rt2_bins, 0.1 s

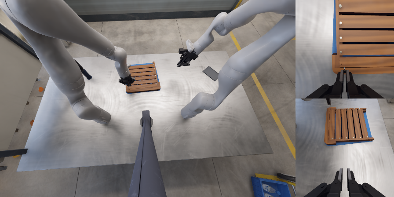R 402 -283 192, 0 43 -90, 100 0 0, 10. L 302 126 100, -1 -3 -100, 5 -100 3, 5. Camera -104 -3 800, 36 -2 -93, -6 -100 0

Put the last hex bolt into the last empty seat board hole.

0 128 128 128 128 128 128 227 127 129 124 128 128 128 255
